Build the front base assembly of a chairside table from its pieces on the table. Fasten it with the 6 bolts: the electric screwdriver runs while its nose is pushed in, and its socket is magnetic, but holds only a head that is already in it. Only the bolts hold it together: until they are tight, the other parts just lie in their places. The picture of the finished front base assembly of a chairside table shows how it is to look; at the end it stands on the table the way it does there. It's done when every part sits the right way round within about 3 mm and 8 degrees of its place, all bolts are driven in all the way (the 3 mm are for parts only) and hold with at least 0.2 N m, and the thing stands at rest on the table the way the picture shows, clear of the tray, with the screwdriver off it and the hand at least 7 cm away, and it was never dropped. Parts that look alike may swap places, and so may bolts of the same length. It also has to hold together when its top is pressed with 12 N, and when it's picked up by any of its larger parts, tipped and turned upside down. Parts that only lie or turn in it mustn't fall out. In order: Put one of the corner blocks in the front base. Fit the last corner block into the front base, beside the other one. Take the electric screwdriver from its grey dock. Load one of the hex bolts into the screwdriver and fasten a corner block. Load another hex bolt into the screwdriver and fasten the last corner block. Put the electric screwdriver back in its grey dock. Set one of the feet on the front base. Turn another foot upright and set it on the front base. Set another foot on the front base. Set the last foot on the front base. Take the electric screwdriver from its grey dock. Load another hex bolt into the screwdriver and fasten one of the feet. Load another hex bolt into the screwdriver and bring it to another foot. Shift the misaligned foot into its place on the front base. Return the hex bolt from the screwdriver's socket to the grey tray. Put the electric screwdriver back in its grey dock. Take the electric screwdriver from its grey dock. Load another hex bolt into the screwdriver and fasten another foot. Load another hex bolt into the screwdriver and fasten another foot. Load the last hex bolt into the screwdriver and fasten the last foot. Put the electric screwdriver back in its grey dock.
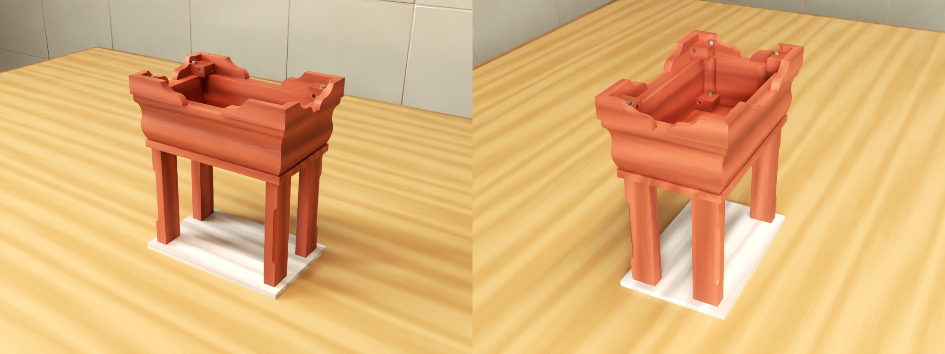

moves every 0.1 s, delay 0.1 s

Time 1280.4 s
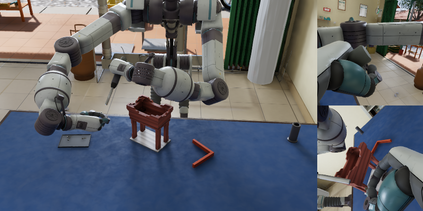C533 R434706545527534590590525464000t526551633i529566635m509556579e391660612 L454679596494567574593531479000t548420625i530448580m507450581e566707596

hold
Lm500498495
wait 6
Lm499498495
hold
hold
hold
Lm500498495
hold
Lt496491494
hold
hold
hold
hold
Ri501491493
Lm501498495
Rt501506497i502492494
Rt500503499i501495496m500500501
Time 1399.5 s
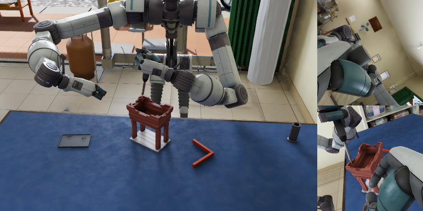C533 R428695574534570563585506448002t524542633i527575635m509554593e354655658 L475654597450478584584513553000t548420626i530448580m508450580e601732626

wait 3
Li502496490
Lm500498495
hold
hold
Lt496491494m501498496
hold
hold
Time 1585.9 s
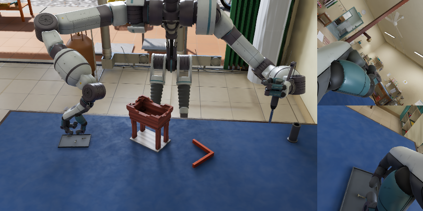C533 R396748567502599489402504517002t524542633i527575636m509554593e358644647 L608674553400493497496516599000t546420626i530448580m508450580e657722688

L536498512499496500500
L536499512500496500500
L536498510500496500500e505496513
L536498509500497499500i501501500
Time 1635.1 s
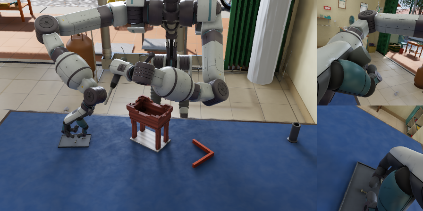C533 R396756566502599490401503510002t524542633i527575636m509554593e359647646 L454680596495567574593530479000t548420626i530448581m508450581e566708595

R500509499
R501507500
R500505501 Lm500494492
R500504500 Lt496488491
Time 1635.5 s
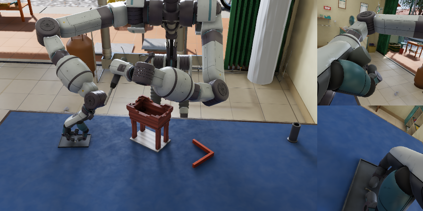C533 R396759566501600491401502510002t524542633i527575636m509554593e360648644 L454680596495567574593530479000t548420626i530448581m508450581e566708595

R499504500e501499498
R500504500
R500504500
hold
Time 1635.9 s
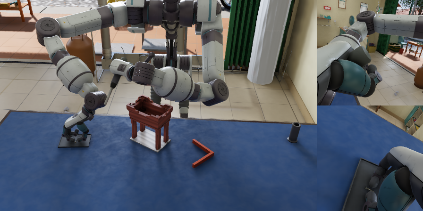C533 R396760566501600490401502510001t524542633i527574635m509554593e360648643 L455680596495567574593530479000t548420626i530448581m508450580e566708595

R500504500500500499500
Rt500503499i500498499m500500499 Li500495487
Rt501506498i501494498m500500496
Rt501509496i501492497 Lm499493493
Ri501493498m500500496
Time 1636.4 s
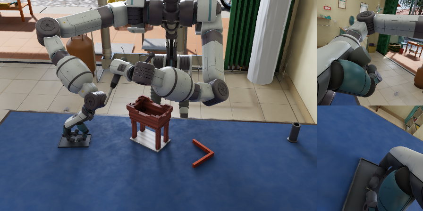C533 R396760566502600490401503510000t525546631i528570633m509554590e360648644 L454680596495567574593530479000t548420626i530448581m508450580e566708595

Rt501506498i501495499m500500496
Rm500500496
Rt500504499m500500496 Li501495487
Rt500505498i501495498m500500496 Lm500494493
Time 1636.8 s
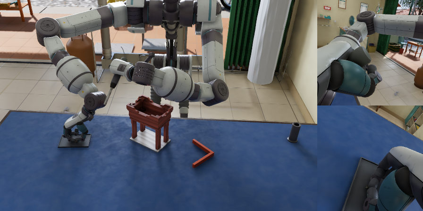C533 R396760566502599490401503510000t526550630i528567633m509554585e360648644 L454680596495567574593530479000t548420626i529448581m507450580e566708595

Rm500500496
Rt500505498i501494498m500500496
Rm500501497
Rt500506498 Lm500494493
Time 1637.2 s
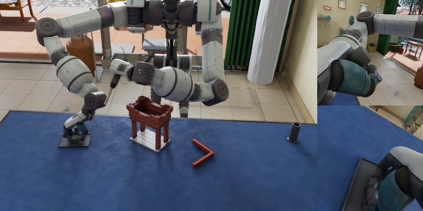C533 R396760566502599490401503510000t525550631i528567633m509555580e360648644 L454680596495567574593530479000t548420626i530448581m507450580e566708595

R501500499m500501499
R500499499 Li501495487m501494493
R500496499i501493497
R500493500t501507497
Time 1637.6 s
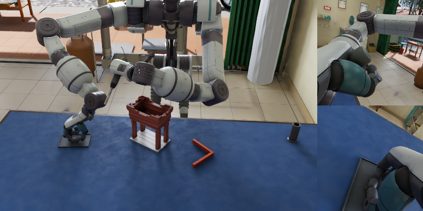C533 R396760566502600490401503510000t525550631i528567634m509556579e360648644 L454680596495567574593530479000t548420626i530448581m508450580e566708595

R500490501i501493496
R500489501i501492496
R500488500 Li501495487m500494493
R500487500
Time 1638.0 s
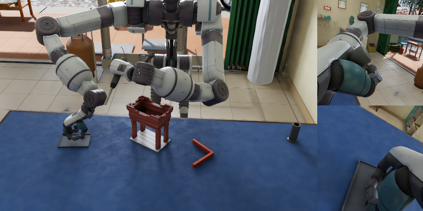C533 R396756566502599490401503510000t525550632i528566634m509556579e359647645 L454680596495567574593530479000t548420626i530448581m508450581e566708595

R500491500
hold
hold
Lm499494493
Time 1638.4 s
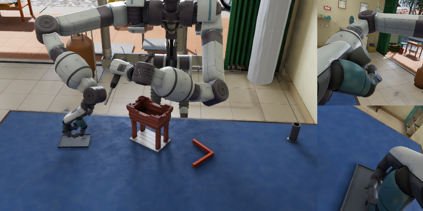C533 R396753566502600490401503510000t525550632i528566634m509556579e359646646 L454680596495567574593530479000t548420626i530448581m507450580e566708595

hold
R500499500
Re501496498
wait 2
Lm500494493
